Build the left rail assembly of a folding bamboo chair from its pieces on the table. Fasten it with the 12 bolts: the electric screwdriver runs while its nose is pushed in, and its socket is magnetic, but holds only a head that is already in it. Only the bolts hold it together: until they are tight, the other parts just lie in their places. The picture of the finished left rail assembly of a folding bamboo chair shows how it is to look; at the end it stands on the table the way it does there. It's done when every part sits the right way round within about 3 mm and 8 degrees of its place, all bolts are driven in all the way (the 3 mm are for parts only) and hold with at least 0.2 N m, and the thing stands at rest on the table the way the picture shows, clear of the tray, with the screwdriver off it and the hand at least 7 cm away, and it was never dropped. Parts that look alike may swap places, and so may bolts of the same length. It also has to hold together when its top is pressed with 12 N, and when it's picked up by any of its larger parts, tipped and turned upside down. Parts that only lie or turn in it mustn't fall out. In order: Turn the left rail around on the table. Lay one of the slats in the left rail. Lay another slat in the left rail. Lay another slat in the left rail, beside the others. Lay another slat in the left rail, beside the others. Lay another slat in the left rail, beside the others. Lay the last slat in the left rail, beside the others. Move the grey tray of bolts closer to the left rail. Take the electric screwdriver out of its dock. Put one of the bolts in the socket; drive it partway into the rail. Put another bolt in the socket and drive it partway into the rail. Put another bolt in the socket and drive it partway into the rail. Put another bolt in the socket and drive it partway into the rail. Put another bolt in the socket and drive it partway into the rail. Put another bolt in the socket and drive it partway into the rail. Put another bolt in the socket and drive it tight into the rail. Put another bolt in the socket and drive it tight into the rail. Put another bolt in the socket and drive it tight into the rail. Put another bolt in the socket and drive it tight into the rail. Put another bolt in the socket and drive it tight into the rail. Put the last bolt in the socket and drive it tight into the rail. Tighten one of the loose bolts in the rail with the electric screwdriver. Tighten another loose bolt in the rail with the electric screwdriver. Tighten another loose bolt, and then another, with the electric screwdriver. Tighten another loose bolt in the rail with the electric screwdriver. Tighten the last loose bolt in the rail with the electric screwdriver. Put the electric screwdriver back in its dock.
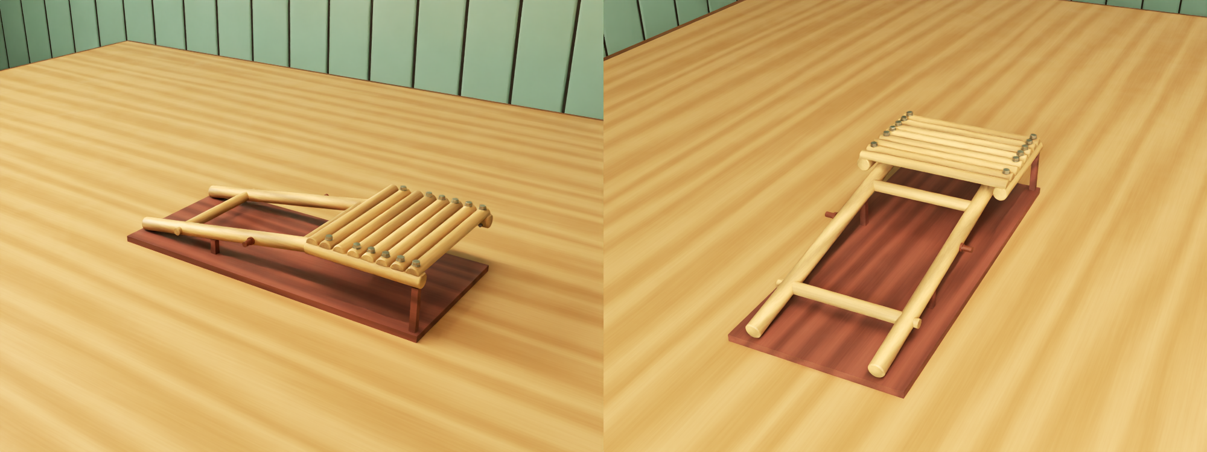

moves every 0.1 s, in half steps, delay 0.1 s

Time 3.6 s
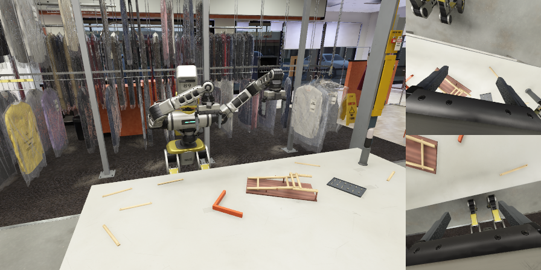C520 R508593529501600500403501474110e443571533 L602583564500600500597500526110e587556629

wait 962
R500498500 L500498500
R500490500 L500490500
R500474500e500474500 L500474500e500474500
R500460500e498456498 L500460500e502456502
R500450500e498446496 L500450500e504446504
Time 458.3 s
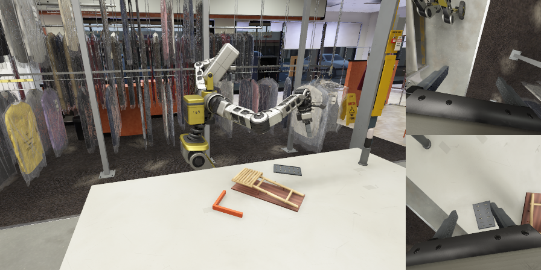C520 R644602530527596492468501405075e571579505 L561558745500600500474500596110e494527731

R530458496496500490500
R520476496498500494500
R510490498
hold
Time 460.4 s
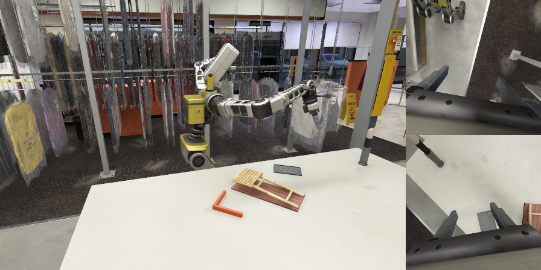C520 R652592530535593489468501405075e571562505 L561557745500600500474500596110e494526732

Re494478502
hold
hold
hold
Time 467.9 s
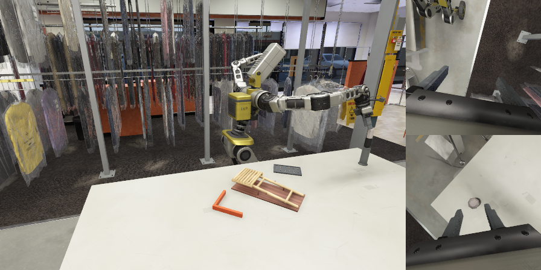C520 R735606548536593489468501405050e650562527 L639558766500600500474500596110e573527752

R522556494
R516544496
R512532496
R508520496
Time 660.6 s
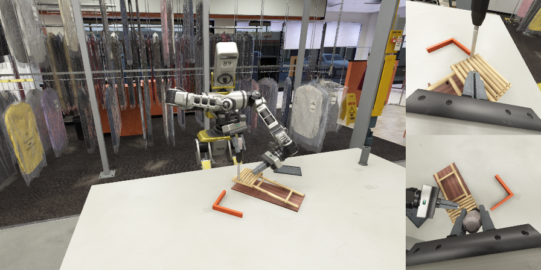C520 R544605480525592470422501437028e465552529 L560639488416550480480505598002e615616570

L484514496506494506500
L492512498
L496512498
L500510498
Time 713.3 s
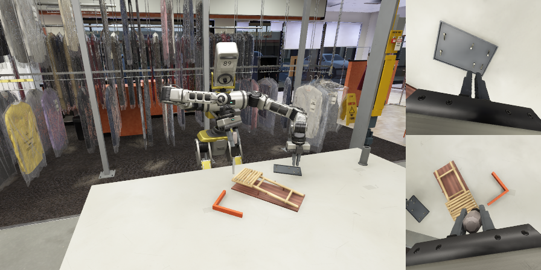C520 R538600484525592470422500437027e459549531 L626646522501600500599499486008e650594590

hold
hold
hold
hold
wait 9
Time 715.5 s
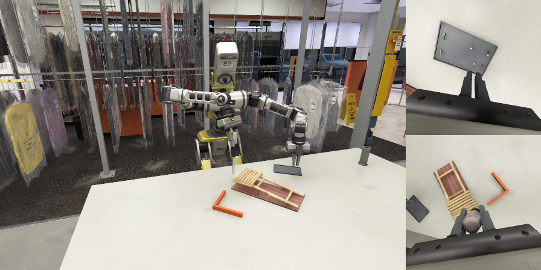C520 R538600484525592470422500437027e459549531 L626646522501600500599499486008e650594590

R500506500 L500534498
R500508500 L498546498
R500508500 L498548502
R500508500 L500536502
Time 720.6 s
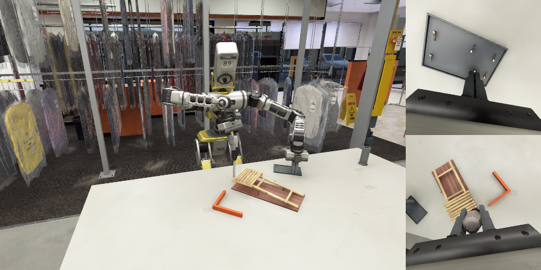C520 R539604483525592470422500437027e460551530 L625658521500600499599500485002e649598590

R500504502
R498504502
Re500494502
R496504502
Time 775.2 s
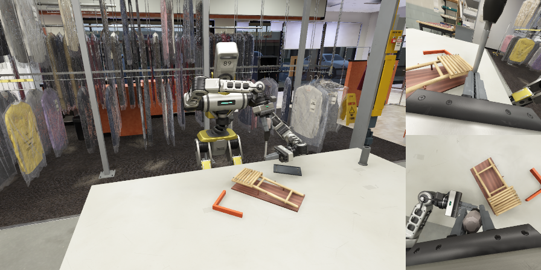C520 R584592514525592470422501437028e498539535 L582632516404514476476500597002e636625601

R500498500
R500494500
R500494502e502492506
R500494502
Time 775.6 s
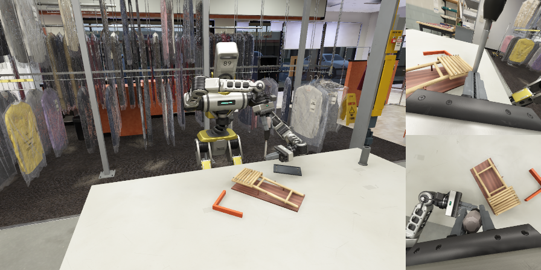C520 R584591514525592470422501437028e498538535 L582631516404513476476500597002e636625601

hold
hold
hold
hold
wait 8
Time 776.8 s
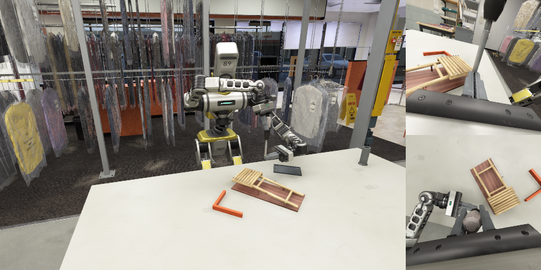C520 R584591514525592470422500437028e498537536 L582631516404513476476500597002e636625601

hold
L500502500500500500514
L500502500500500500512
L500500500
L506498502
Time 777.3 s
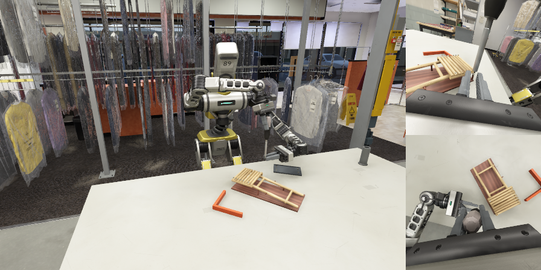C520 R584590514525592470422501437028e498537536 L582632516404513476476500597014e636625601

L516496504500500498500
L530494506506498494500
R498498500 L540494510512498490496
R492500496 L550496512522496482500
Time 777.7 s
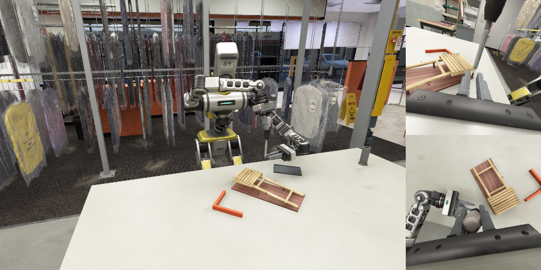C520 R584590514525592470422501437028e498537536 L588631518405518476475496597010e639623603

R484502490 L554500516532492474500
R470506480 L556502520542486466500
R458508470 L556500520548482460500
R450516464 L556500520548480456500
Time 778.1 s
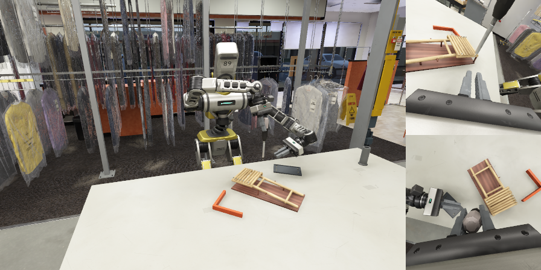C520 R578592509525592470422501437028e492539534 L600631522415548477462475589010e650611606

R448524464e454510488 L558504522546476456500
R458526472 L560512522544472456500e520458500
R470524482 L560520520540470456500
R482520488 L560530520536466454500
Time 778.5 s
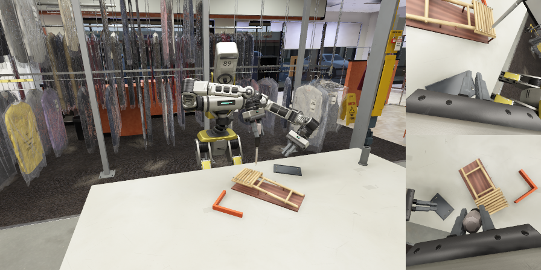C520 R569597503525592470422501437028e485541532 L612633526437576483438465571010e654602606

R492514494 L560534522534464454500
R498506498 L562536524530462454500
L562536524526460452500
L554532520520464456500
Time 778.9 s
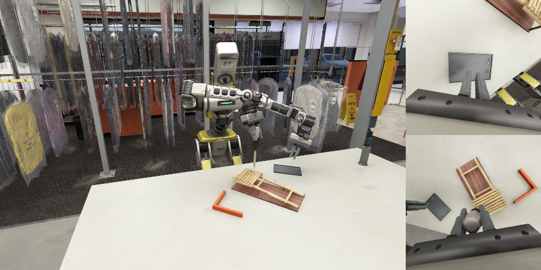C520 R567600502525592470422501437028e483542531 L626640531472596491412478541010e656597606

L546526516516468464500
L532520512512478474500
L520512508506486482500
L510506504502492490500
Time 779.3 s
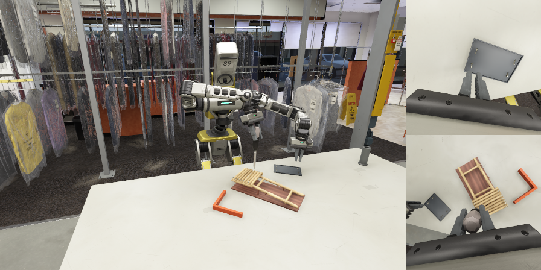C520 R567600502525592470422501437028e483542531 L635646534499600499402499519010e656597604

hold
hold
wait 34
R500502500 L500504500500500498500
R500504502 L500512498498502494500
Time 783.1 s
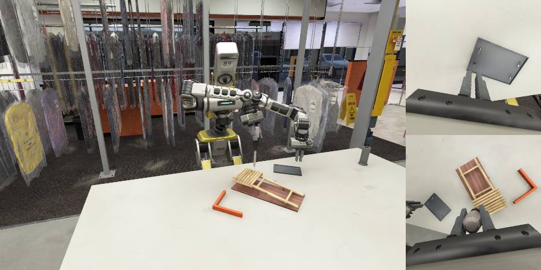C520 R568600502525592470422501437028e483543531 L635646535500600500402500518010e656597604

R500508502 L498524494498502488500
R500508500 L498534492498500484500
R500508498 L498536492498500484500
R500506500 L498532494498502488500
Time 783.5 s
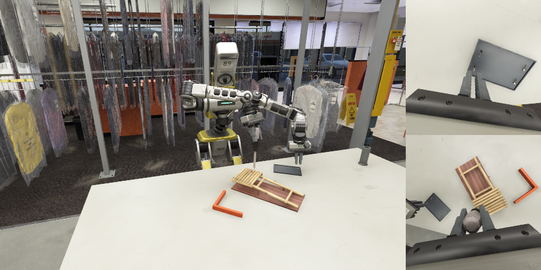C520 R568602502525592470422500437028e483543530 L635652533510600498402510519010e654599602

R500506500 L500526498498500494500
R500504500 L500518500498500498500
R500502502 L498512500
L498506500
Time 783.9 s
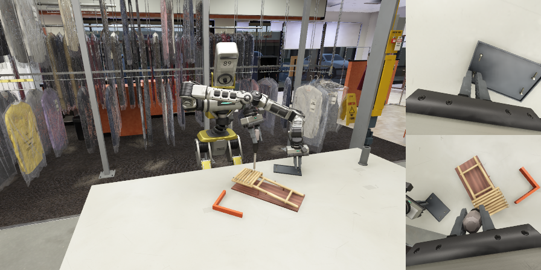C520 R568603502525592470422501437028e483544530 L635657533514599497403514519010e653601602

L500502500
L500502500500500500497
hold
hold
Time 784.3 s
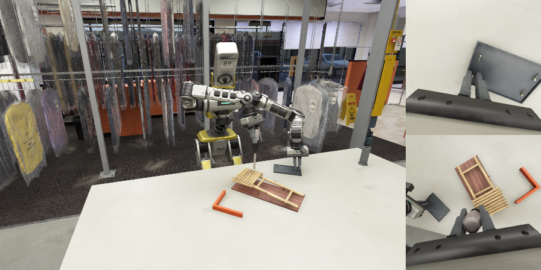C520 R568603502525592470422501437028e483544530 L635657533514599497403514519009e653601602

hold
hold
L498502500500500500497
L496502498
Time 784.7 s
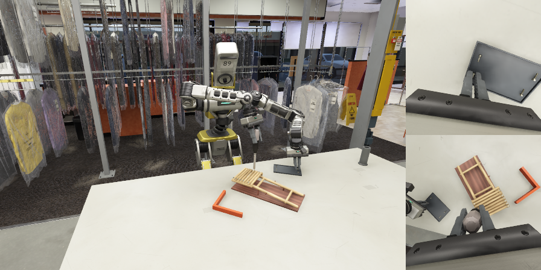C520 R568603502525592470422501437028e483544530 L635657533514599497403514519006e653601602

L492502498
L490502500
hold
L496502500500500500504
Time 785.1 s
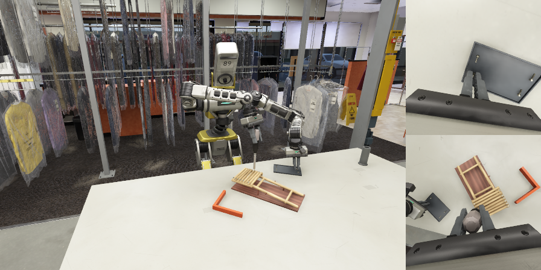C520 R568603502525592470422501437028e483544530 L633657532514599497403515519006e653601601

L498502500
hold
L498502502502500504500
L498502504502500508500
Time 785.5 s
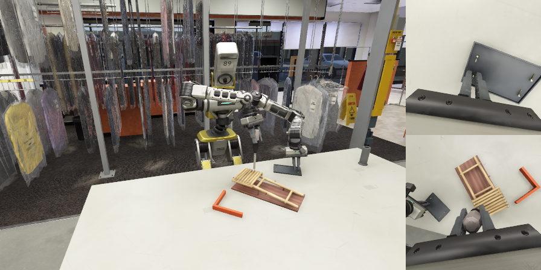C520 R568603502525592470422500437028e483544530 L633657532514599497403515519009e653602601

L500502508502500514500
L502502512504500518500
L504502510504500516500
L502502506502500510500
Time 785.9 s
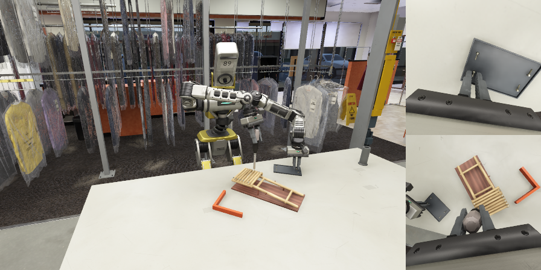C520 R568603502525592470422501437028e483544530 L633658534503600499402503519010e654601603

hold
L500502502
hold
L500504502500500500497
hold
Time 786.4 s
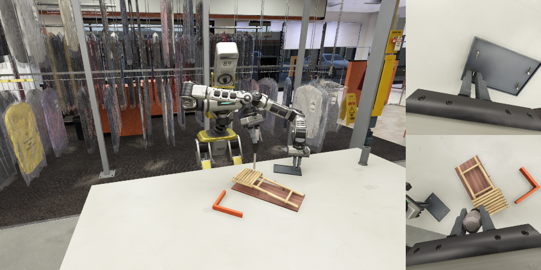C520 R568603502525592470422501437028e483544530 L633658534500600500402501519010e654601604

L502504500500500500497
hold
hold
hold
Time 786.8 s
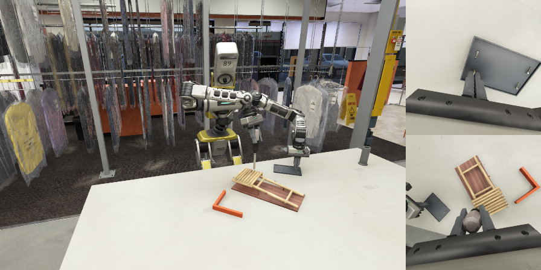C520 R568603502525592470422501437028e483544530 L633658535500600500402500519002e654601604

hold
L502504500500500500504
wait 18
R502500500
hold
R502500498
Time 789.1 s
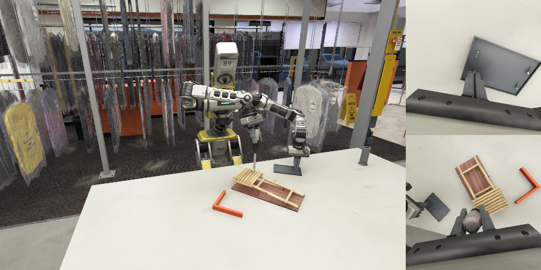C520 R568603502525592470422501437028e483544530 L633658535500600500402500519002e654601604

R502500498
hold
R500502500
R500504500
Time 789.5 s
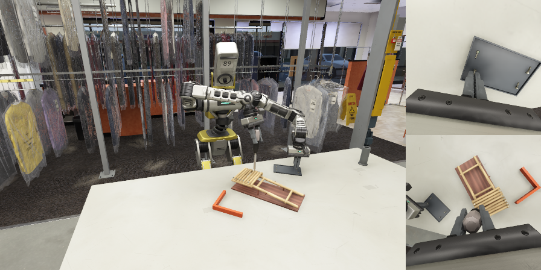C520 R568603502525592470422501437028e484544530 L633658535500600500402500519002e654601604

R500504500
R500504500
hold
hold
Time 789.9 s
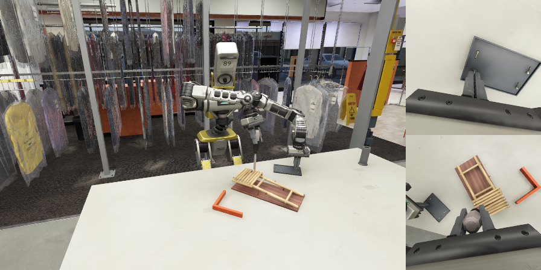C520 R568604502525592470422501437028e483545530 L633658535500600500402500519002e654601604

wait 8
R500504502
R498504502
hold
R496504502
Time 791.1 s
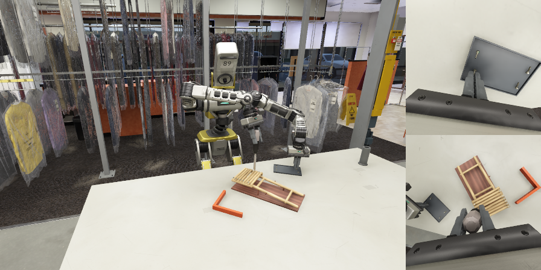C520 R568604502525592470422500437028e483544530 L633658535500600500402500519002e654601604

hold
R498504498
hold
R500502498
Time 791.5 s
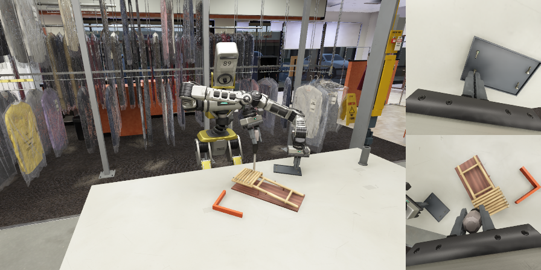C520 R567604502525592470422501437028e483545530 L633658535500600500402500519002e654601604

R502502498
R504502498
R504502500
R502502502
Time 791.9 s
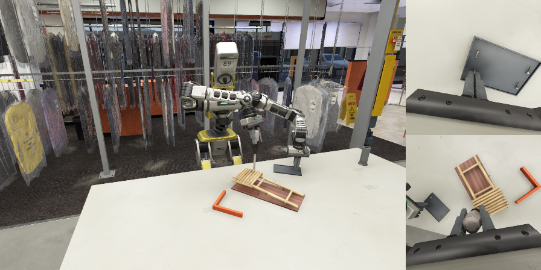C520 R568604502525592470422501437028e483545530 L633658535500600500402500519002e654601604

hold
R500502502
hold
hold
